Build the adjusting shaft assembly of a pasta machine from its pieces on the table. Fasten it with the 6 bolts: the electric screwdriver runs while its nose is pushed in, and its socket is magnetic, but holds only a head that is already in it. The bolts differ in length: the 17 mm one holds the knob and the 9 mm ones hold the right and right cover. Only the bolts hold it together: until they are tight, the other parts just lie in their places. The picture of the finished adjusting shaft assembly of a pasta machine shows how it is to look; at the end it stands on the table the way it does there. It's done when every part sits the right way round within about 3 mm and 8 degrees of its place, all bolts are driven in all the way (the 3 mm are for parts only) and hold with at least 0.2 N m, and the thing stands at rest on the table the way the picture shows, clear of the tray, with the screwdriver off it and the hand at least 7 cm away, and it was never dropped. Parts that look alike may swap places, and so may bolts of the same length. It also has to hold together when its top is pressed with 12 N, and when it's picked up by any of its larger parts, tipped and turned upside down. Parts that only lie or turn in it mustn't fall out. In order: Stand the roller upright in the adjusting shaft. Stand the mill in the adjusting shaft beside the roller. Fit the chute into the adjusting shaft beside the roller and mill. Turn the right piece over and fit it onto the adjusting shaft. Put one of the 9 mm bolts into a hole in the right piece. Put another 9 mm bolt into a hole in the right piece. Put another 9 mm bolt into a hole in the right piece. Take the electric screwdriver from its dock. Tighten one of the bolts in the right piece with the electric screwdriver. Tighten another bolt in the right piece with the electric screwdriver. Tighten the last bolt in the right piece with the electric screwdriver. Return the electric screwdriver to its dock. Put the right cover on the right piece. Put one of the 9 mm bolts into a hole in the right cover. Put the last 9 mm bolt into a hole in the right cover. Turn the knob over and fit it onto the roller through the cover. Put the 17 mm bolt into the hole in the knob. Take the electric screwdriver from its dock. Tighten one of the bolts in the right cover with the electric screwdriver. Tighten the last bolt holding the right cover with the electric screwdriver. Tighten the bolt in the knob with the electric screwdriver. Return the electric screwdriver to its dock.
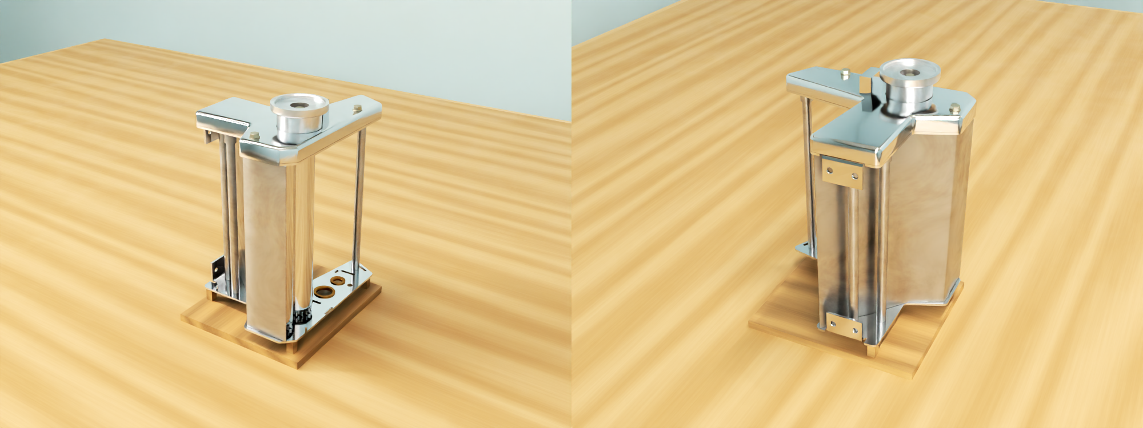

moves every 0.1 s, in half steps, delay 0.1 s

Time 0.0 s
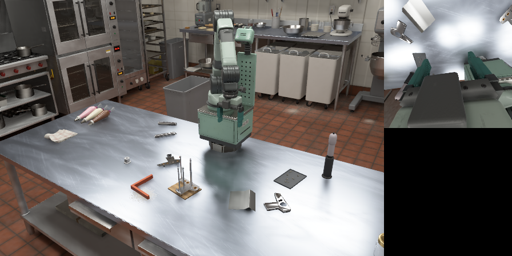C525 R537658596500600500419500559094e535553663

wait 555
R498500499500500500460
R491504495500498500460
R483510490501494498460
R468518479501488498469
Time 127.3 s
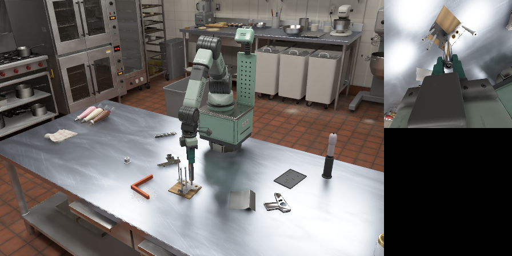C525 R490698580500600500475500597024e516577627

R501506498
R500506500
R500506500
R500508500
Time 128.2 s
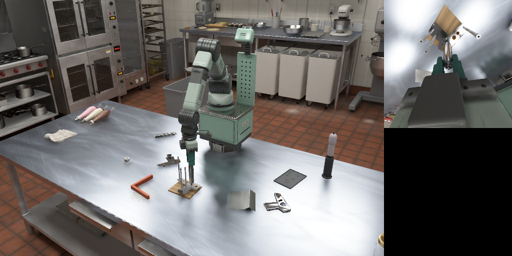C525 R490701580500600501475499597024e515579625

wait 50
R500500500
R501500498
hold
R503500499
hold
R502498501
hold
R500500500
R499500497
hold
R501498498
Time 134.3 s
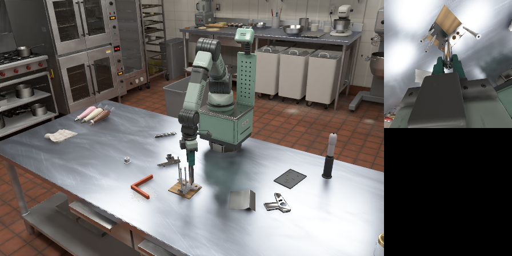C525 R490701580500600501475499597024e515579625

hold
hold
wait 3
R500498500
hold
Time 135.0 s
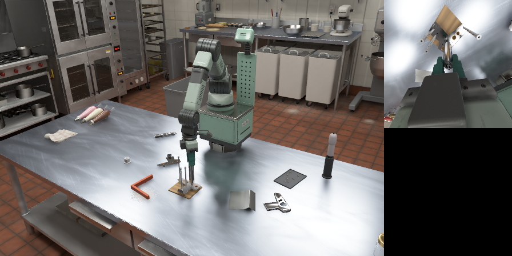C525 R491701580500600500475500597024e515579625

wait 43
R498500499
hold
R500500500
hold
R502500501
hold
R499498502
hold
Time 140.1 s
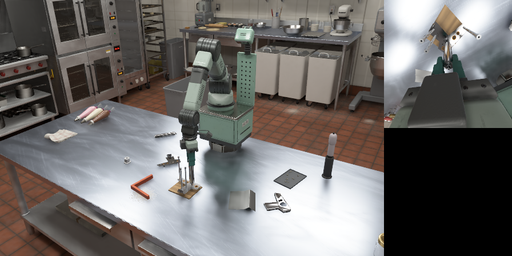C525 R491701580500600500475500597024e515579625

R500500500
R501500498
R499498497
R499498497
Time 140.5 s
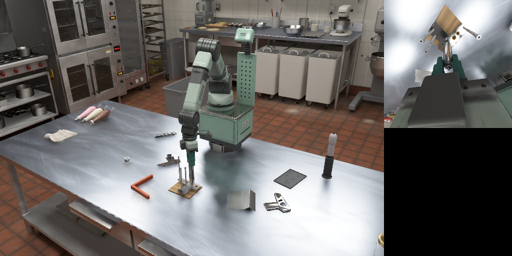C525 R491701580500600500475500597024e515579625

R500498500
hold
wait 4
R500500500
R500502500
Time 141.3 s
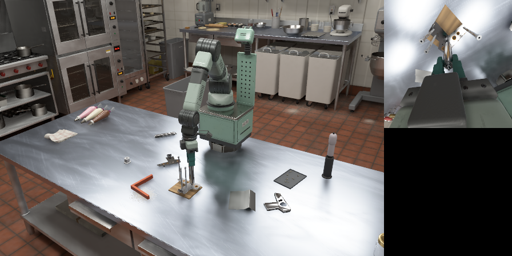C525 R491701580500600500475500597024e515579625

R500504500
R500506500
R500508500
R500506500
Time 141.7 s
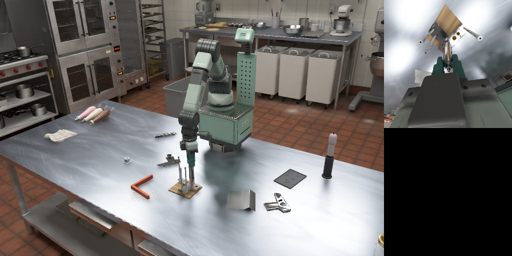C525 R491702580500600500475500597024e515580625

R500506500
R500506500
R500504500
R500498500
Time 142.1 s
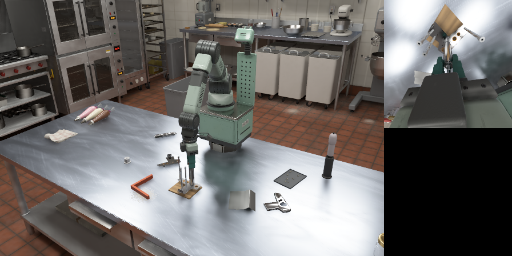C525 R491704580500600500475500597024e515581624

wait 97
R500500500500500500515
R500500500500500500508
hold
hold
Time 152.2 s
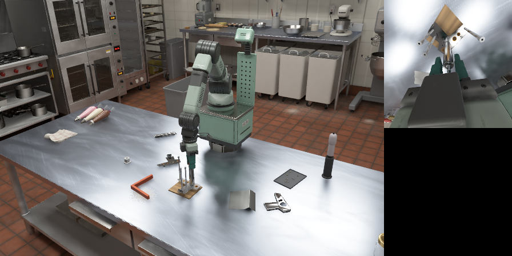C525 R491704580500600500475500597032e515581624

hold
R500494500
R500486500
R500470500
R500454500
R497444505
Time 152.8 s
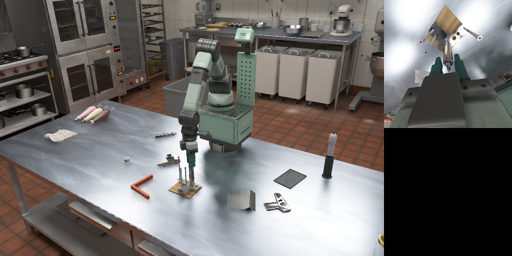C525 R491700580500600500475500597032e515579626

R494438515503500499518
R487448534505500499500
R479470553509500496500
R466496571514500496500
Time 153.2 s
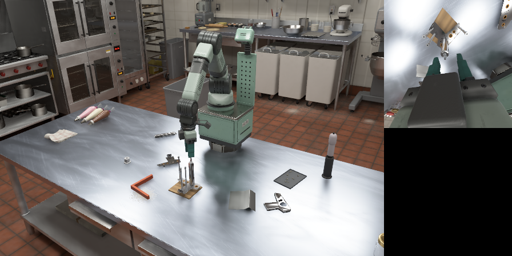C525 R489688584500600502475498597050e517571633

R454516580516500496500
R444526586517500491500
R435528581516500488500
R430530578516502488500
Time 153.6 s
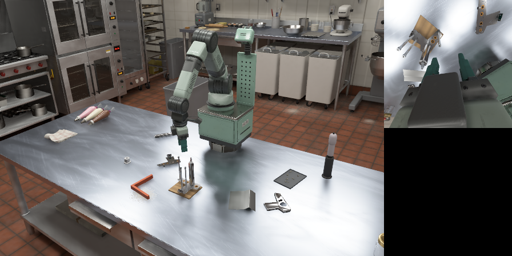C525 R480690600505599513474489596050e510571636

R429528572516502488500
R429528572514500487500
R431526576511500488500
R434524580510500487500
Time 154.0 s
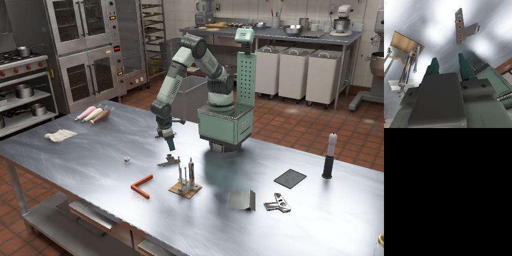C525 R464696617514596524474480594050e497577636

R438524580508500486500
R442524585508502486500
R446522587506502485500
R450520591506502485500
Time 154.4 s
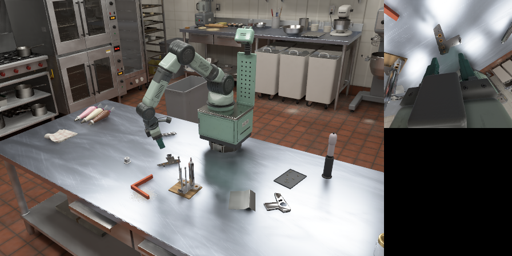C525 R450702634524592530472477593050e483584640

R455522594504502484500
R459522596504502484500
R465520593503502483500
R472520597503502483500
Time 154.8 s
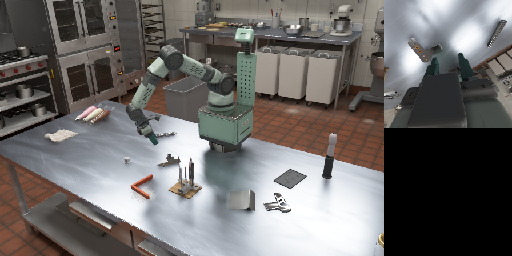C525 R440706655536587533471477593050e469592648

R479520601501502482500
R485520602499502481500
R488520601498502483500
R493520604498504480500
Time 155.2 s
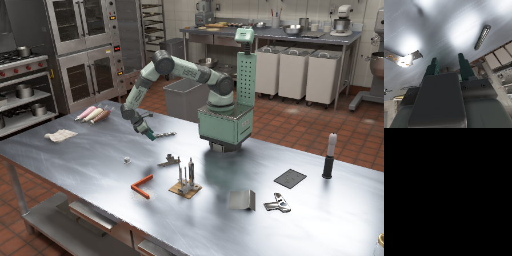C525 R435711676548581532469481593050e458600659

R501520599496504479500
R504524601494506478500
R508526599494506478500
R512524592493506480500
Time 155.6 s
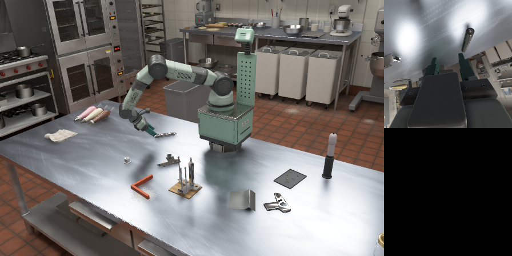C525 R434715699561574528470489595050e450609673

R512520576492504482500
R510516559493504484500
R507512541494504490500
R504506521
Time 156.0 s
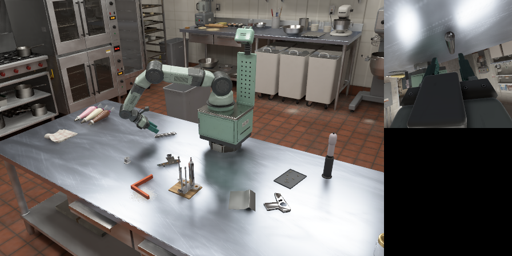C525 R437720716572566521473498596050e445619686

R500502507
hold
hold
hold
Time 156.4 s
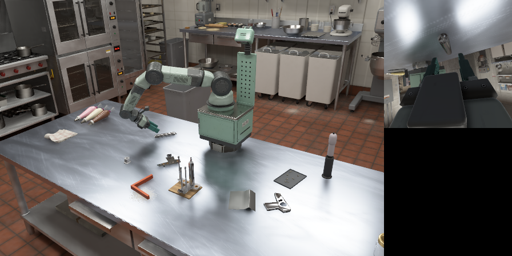C525 R437721719574565520474500597050e444621689

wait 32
R504504500
R509512501
R512520502
R514528503
